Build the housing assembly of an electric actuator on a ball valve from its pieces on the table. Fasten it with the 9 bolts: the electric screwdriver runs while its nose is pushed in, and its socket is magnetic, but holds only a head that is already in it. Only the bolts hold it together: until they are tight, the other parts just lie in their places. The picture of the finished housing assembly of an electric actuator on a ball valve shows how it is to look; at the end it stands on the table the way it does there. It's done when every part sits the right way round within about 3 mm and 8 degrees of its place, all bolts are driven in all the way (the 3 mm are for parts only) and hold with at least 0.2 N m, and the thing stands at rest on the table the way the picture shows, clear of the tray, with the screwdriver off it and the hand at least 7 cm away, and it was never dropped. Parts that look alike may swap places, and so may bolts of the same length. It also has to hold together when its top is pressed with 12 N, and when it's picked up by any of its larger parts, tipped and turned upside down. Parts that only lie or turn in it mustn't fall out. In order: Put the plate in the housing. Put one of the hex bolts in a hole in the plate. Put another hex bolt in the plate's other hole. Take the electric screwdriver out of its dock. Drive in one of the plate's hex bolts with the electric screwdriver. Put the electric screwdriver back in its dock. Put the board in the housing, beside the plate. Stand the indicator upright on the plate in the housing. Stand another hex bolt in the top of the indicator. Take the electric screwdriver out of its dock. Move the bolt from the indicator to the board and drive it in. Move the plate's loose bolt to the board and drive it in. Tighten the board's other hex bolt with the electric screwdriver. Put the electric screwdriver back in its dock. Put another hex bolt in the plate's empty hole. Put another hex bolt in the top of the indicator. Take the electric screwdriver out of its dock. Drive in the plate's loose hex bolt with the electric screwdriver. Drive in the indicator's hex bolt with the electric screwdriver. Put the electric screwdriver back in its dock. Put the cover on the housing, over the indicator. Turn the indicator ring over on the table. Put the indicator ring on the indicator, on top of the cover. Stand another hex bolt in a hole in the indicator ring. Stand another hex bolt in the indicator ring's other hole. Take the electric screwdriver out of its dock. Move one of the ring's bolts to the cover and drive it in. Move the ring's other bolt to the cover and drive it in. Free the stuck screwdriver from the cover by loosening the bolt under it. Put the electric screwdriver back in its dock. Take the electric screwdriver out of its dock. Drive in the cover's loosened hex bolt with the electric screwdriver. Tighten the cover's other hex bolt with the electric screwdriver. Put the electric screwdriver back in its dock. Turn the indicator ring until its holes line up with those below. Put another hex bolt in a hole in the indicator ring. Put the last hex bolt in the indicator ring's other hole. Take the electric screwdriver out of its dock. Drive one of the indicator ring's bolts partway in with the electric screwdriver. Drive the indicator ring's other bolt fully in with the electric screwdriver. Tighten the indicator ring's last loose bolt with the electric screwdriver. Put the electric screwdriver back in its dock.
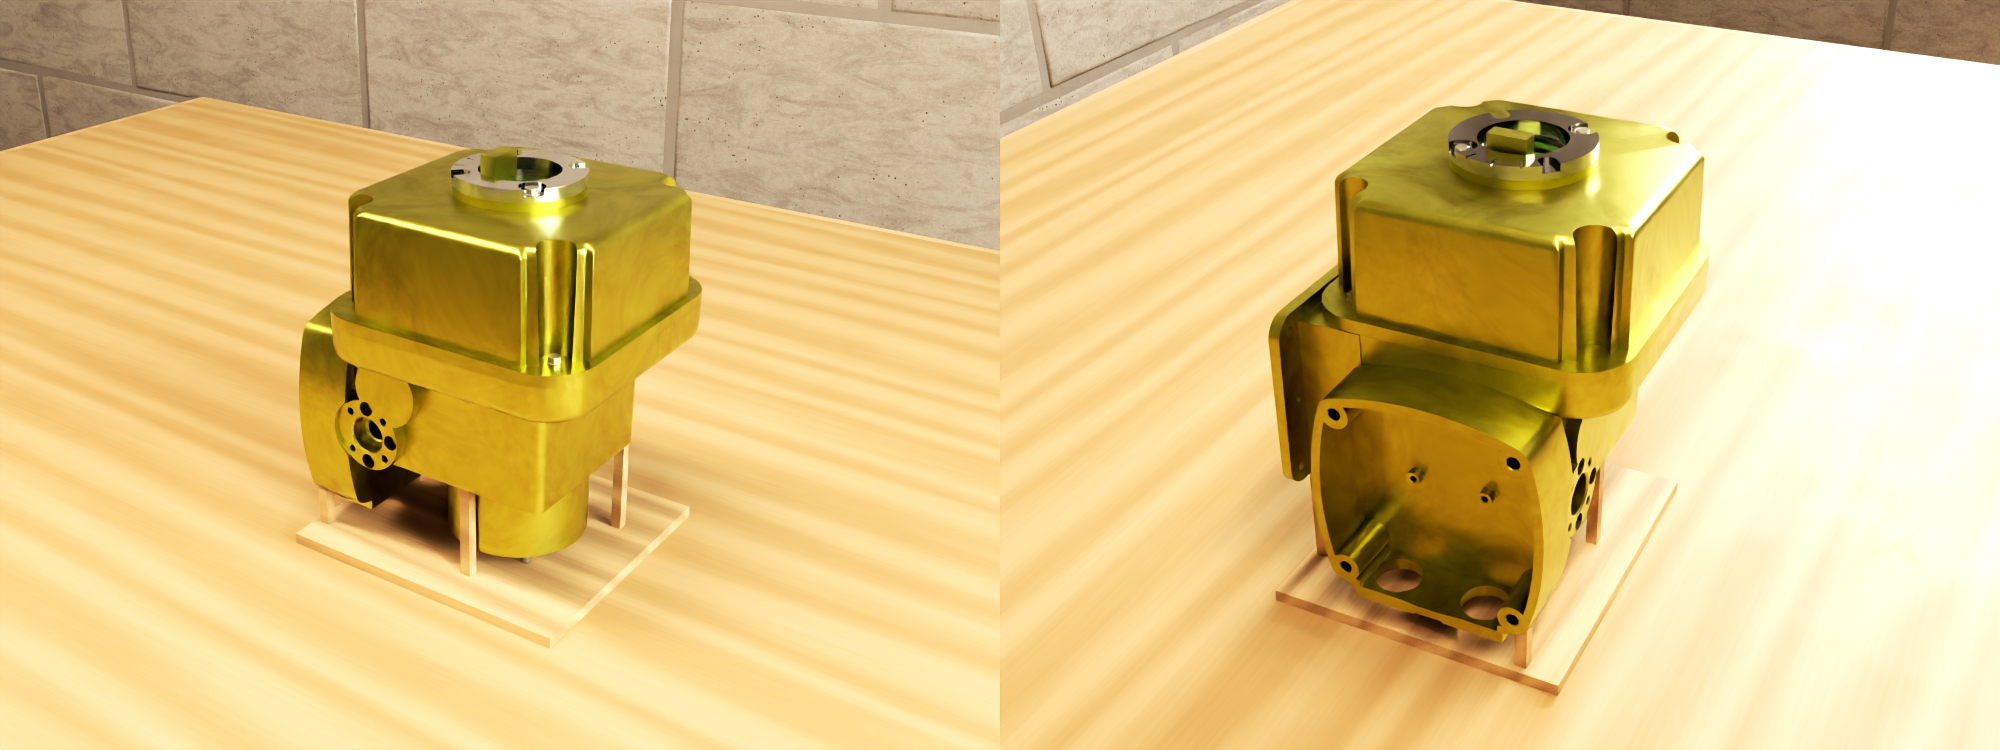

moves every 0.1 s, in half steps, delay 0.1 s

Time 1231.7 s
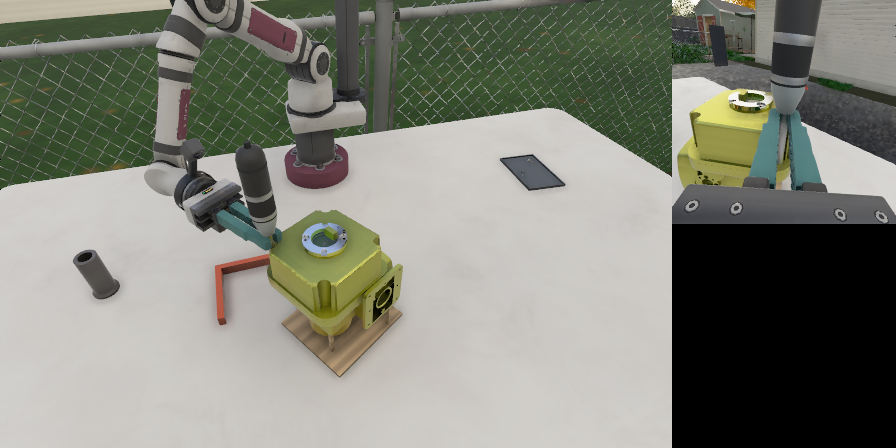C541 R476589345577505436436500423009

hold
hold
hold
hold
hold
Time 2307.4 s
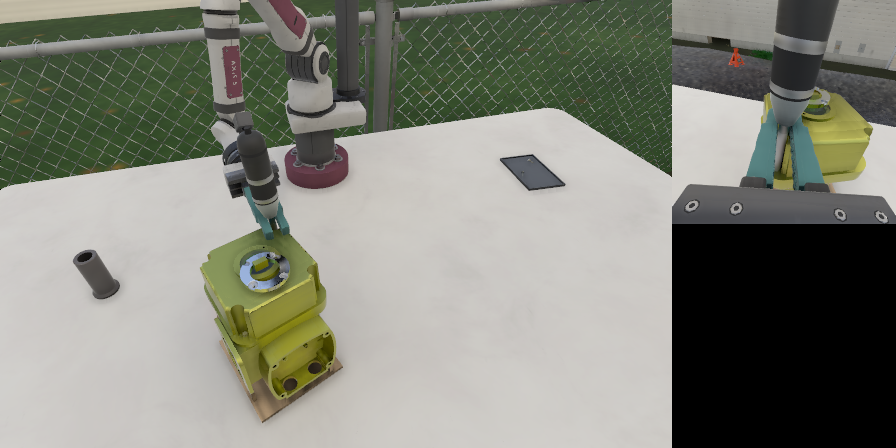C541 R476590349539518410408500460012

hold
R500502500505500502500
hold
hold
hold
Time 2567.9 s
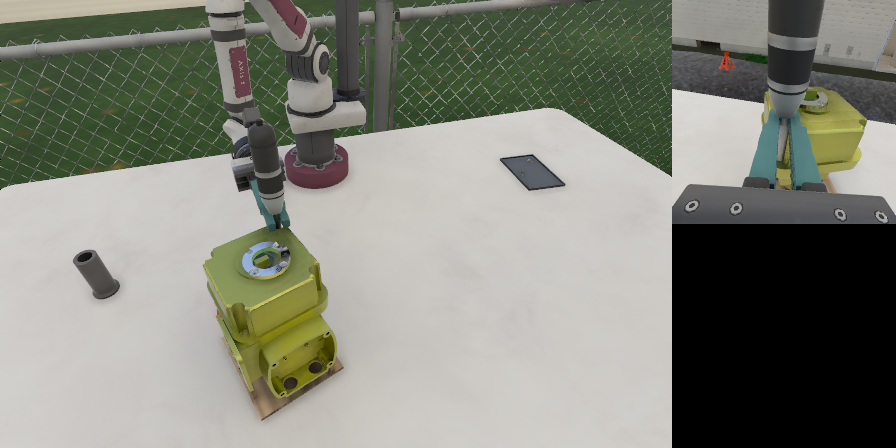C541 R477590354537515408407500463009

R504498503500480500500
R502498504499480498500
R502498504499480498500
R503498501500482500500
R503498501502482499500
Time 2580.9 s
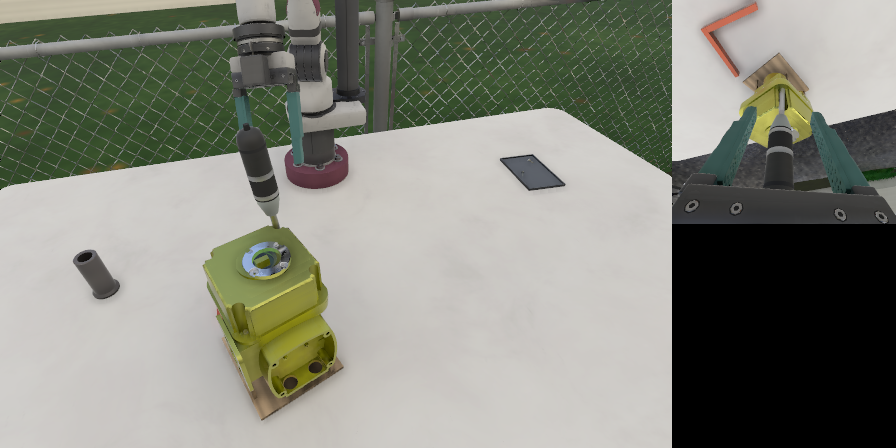C541 R475574369503590457599491487062

R498502479
R500502487
R499502494500500500500
hold
R500500500
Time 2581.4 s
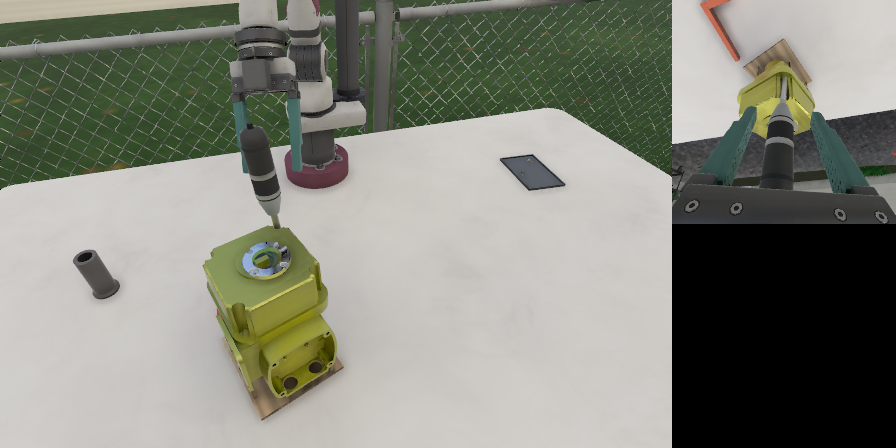C541 R475574366501589454599493489062

hold
hold
hold
hold
hold
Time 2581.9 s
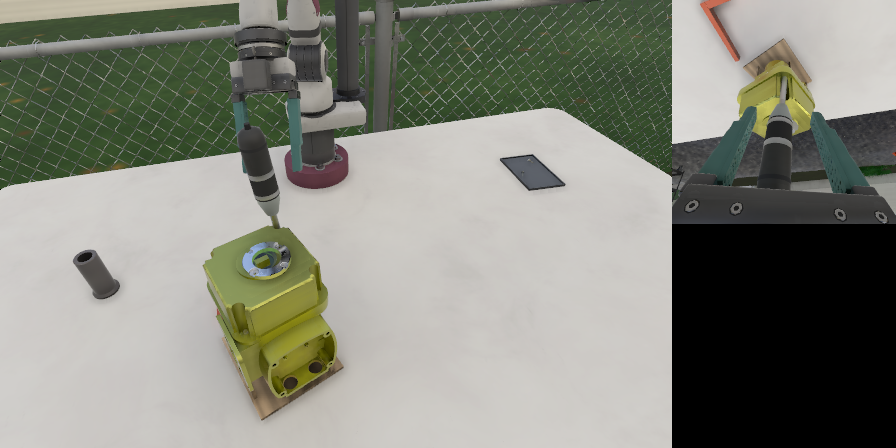C541 R475574366501589454599493489062

hold
hold
hold
hold
hold
hold
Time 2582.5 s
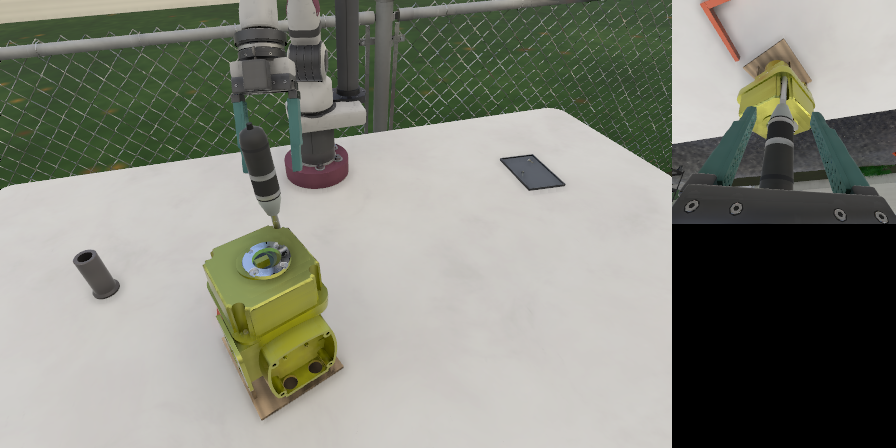C541 R475574366501589454599493489062

hold
hold
hold
hold
hold
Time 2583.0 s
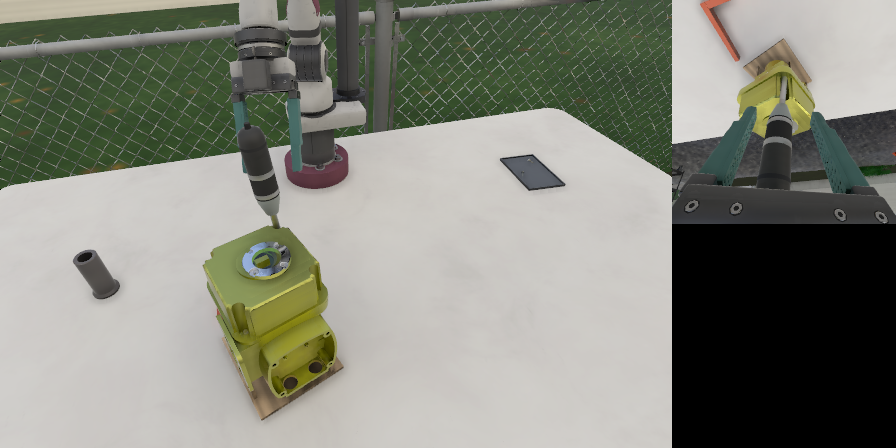C541 R475574366501589454599493489062

hold
hold
hold
hold
hold
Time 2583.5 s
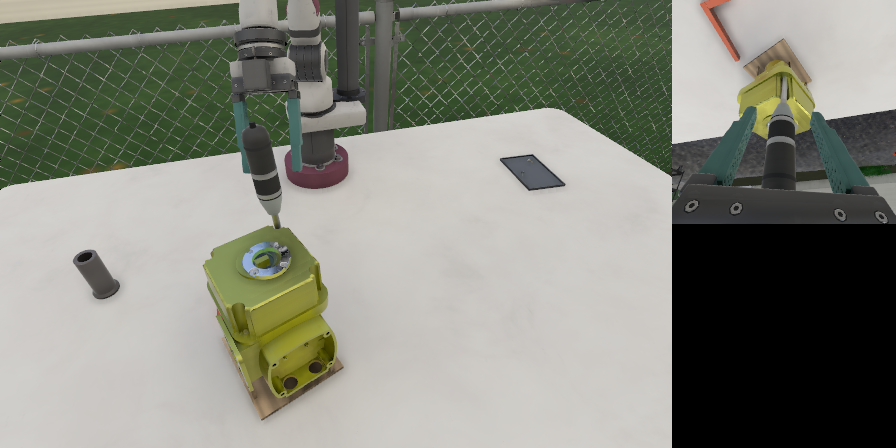C541 R475574366501589454599493489062

hold
hold
hold
hold
hold
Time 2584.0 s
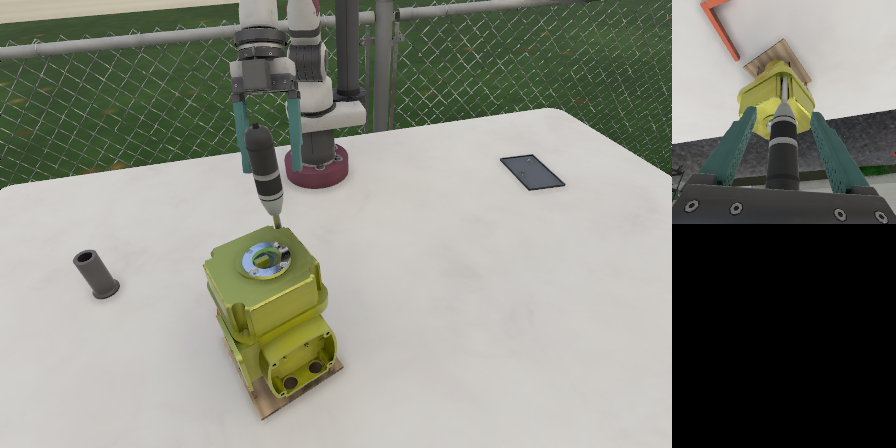C541 R475574366501589454599493489062

hold
hold
hold
hold
hold
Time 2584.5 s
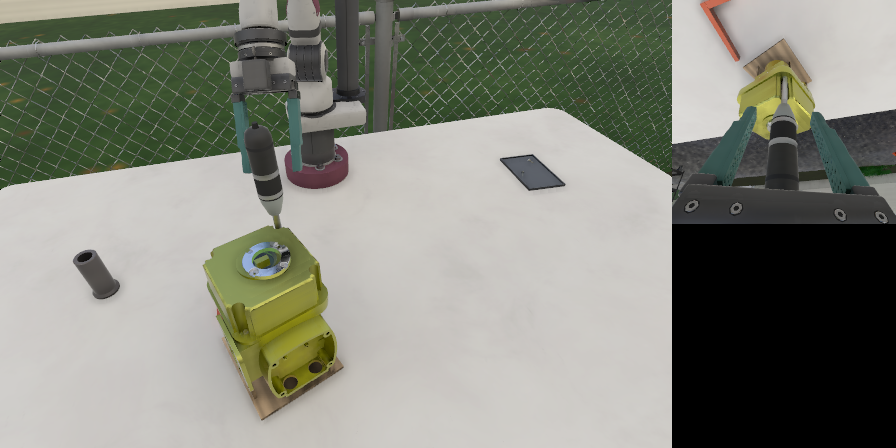C541 R475574366501589454599493489062

hold
hold
hold
hold
hold
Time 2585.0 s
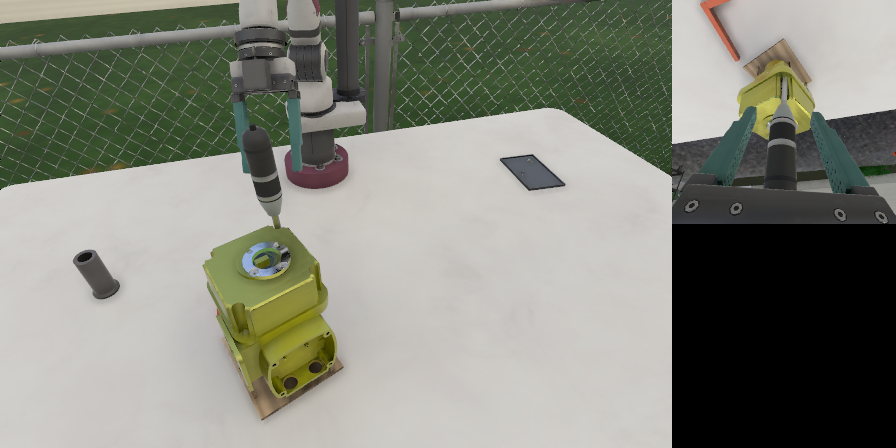C541 R475574366501589454599493489062

hold
hold
hold
hold
hold
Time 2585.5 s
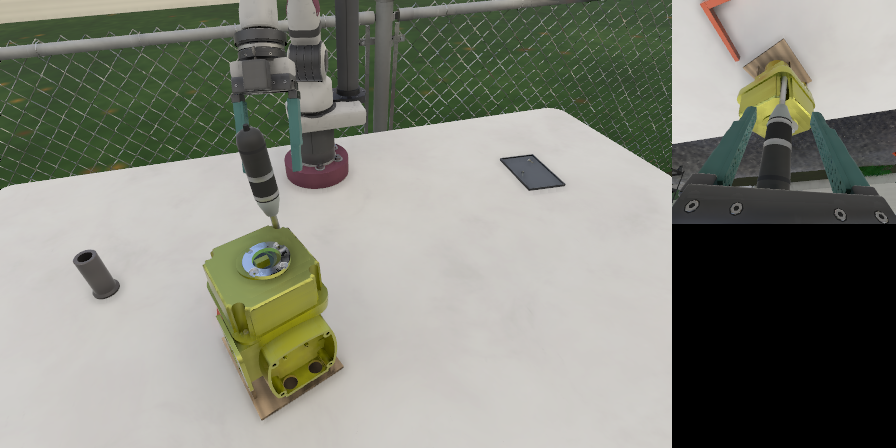C541 R475574366501589454599493489062

hold
hold
hold
hold
R500500496
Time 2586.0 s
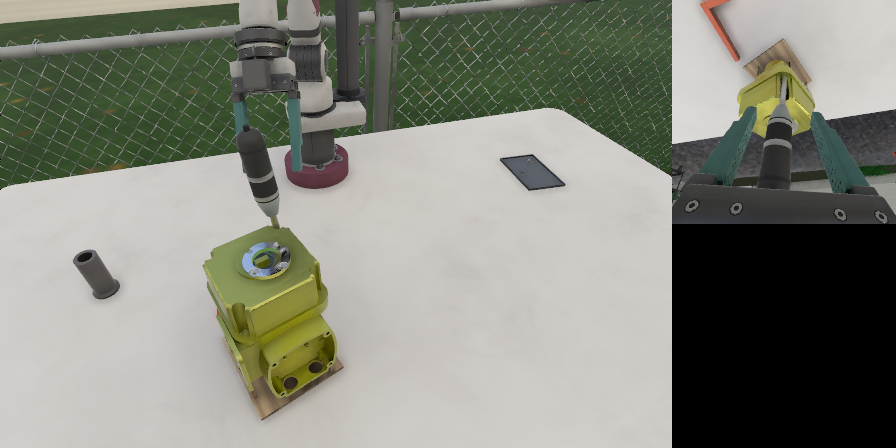C541 R475574366501589454599493489062

R499502489
R497506481
R495508473
R496506468499500498500
R495504466
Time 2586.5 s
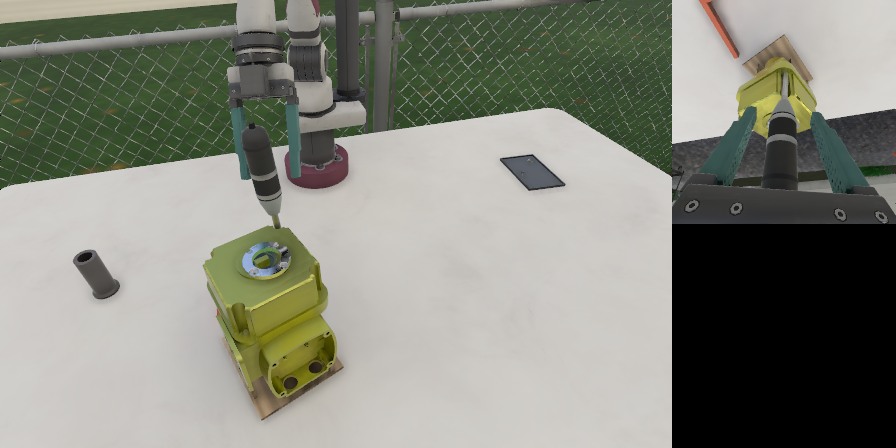C541 R474576361502589455599493489062

R496502472
R498502479500500500500
R500500487
R500500491
hold
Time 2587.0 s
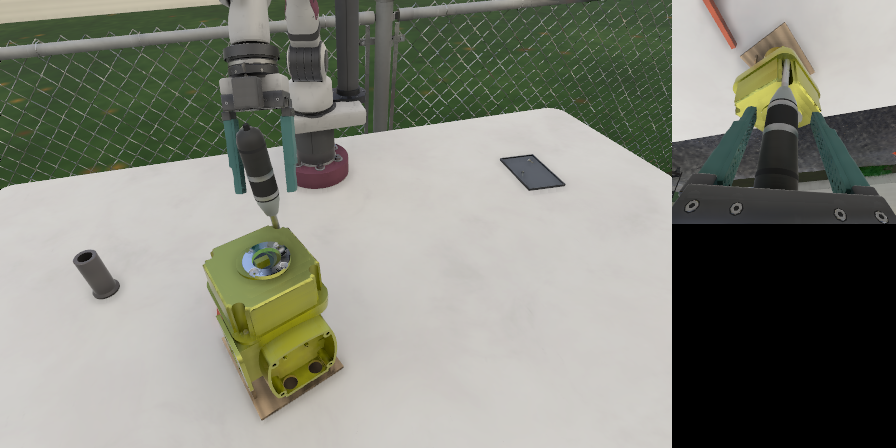C541 R473576356502589455599492489062

hold
R500498500500500500460
R500500500500500500460
R500500500500500500460
R500500500500500500460
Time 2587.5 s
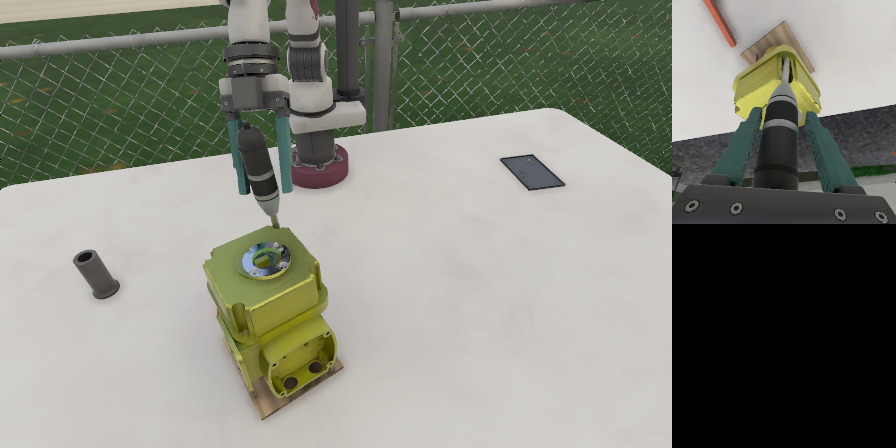C541 R473576355502589455599492489036

R500500500500500500490
R500500500500500500490
R500500500500500500490
hold
hold
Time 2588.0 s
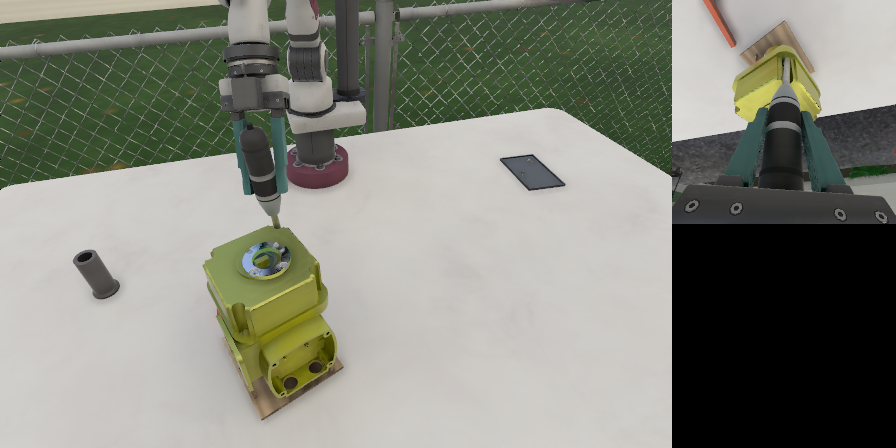C541 R473576355502589455599492489036

hold
hold
hold
hold
hold
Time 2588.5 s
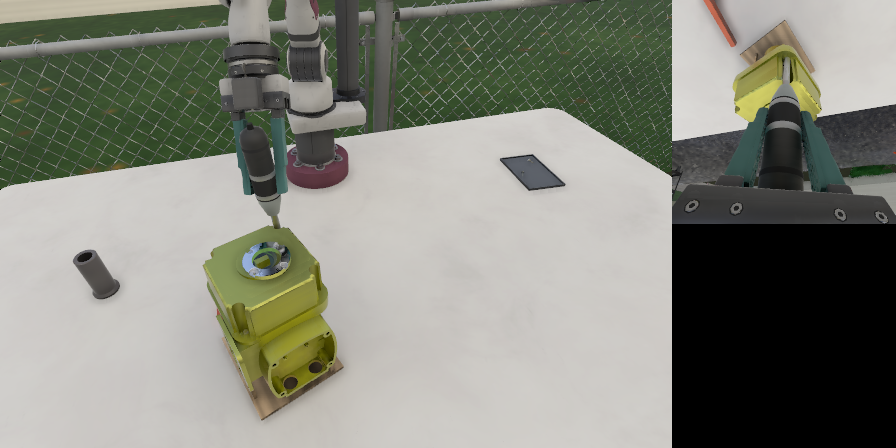C541 R473576355502589454599492489035

hold
hold
hold
hold
hold
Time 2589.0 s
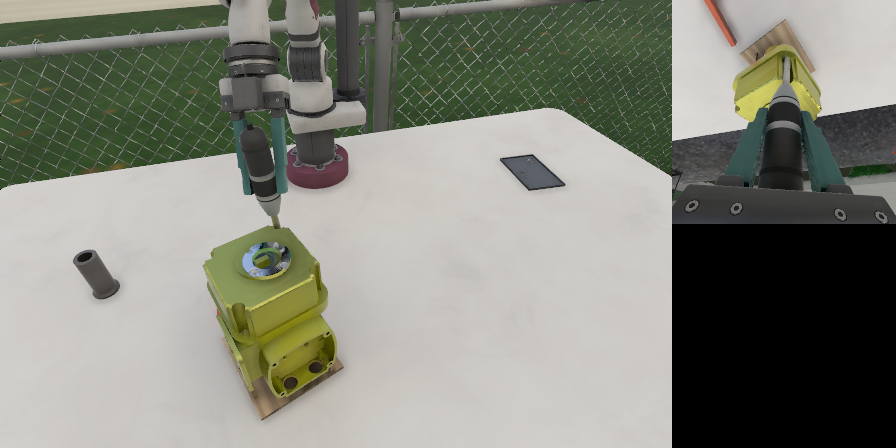C541 R473576355502589454599492489035

hold
hold
hold
hold
hold
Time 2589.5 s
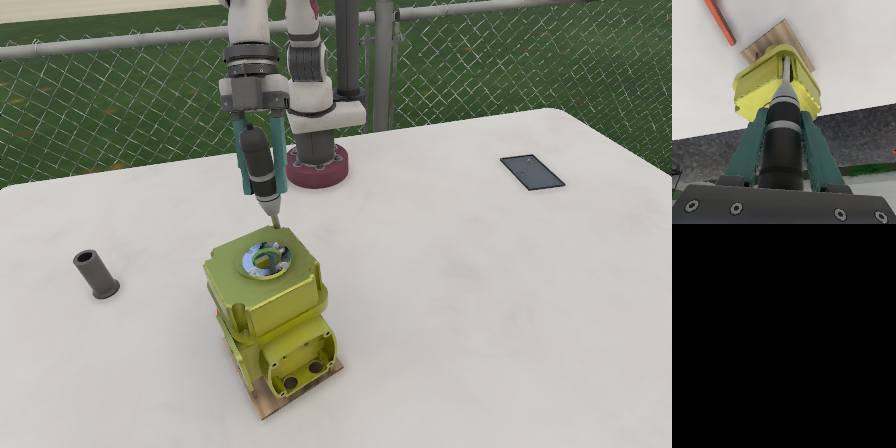C541 R473576355502589454599492489035

hold
hold
hold
hold
hold
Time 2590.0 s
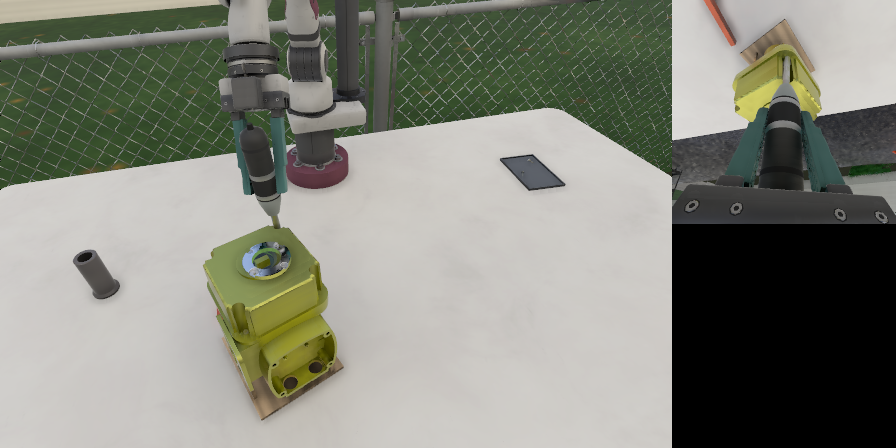C541 R473576355502589454599492489035

hold
hold
hold
hold
hold
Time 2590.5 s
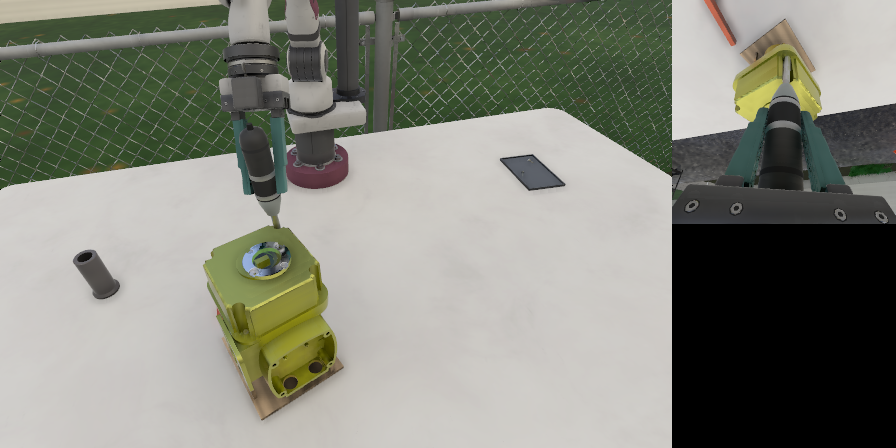C541 R473576355502589454599492489035

hold
hold
hold
hold
hold
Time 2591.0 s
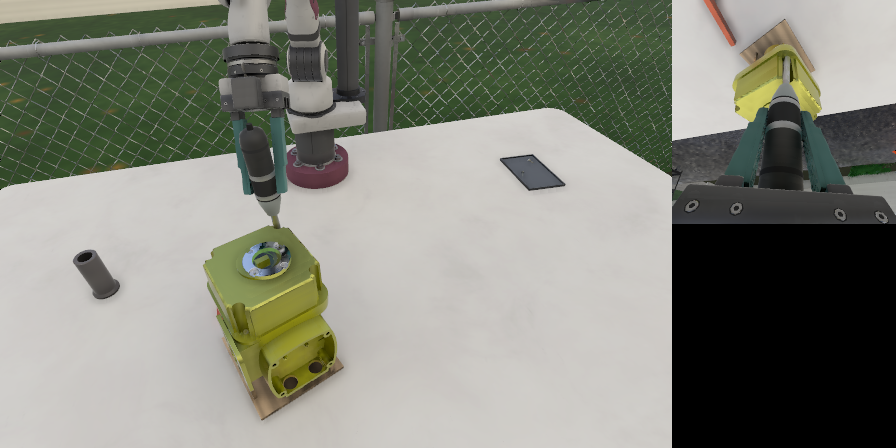C541 R473576355502589454599492489035

hold
hold
hold
hold
hold
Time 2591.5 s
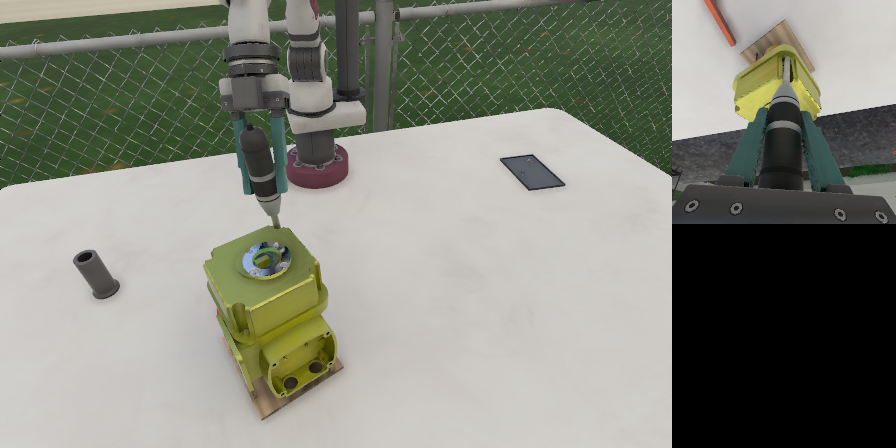C541 R473576355502589454599492489035

hold
hold
hold
hold
hold
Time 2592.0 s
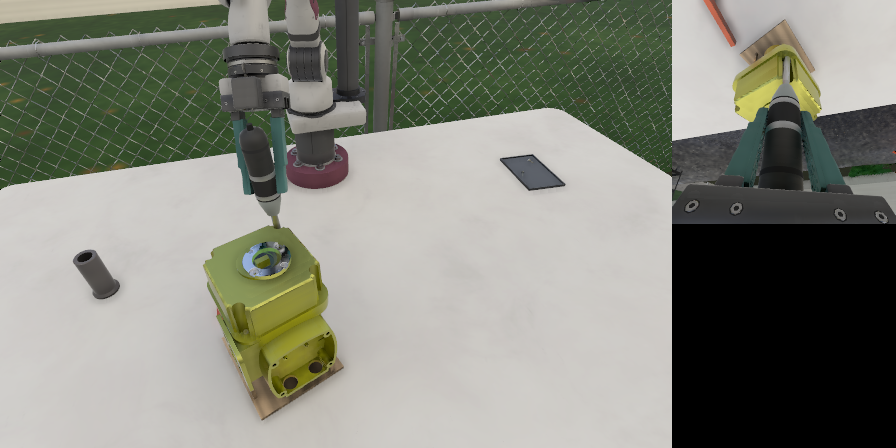C541 R473576355502589454599492489035

hold
hold
hold
hold
hold
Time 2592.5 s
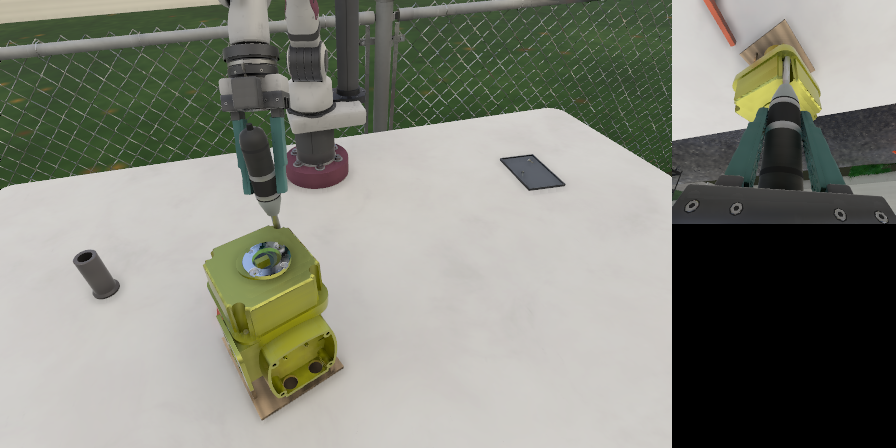C541 R473576355502589454599492489035

hold
hold
hold
hold
hold
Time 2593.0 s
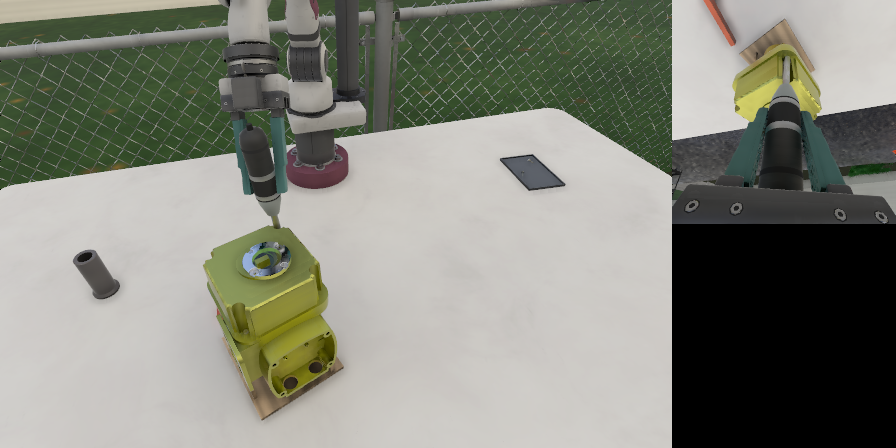C541 R473576355502589454599492489035

hold
hold
hold
hold
hold
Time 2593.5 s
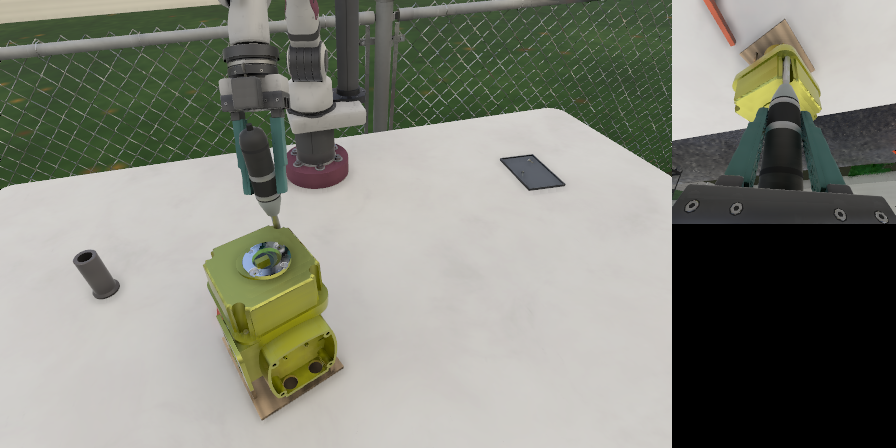C541 R473576355502589454599492489035

R500498500
hold
hold
hold
hold
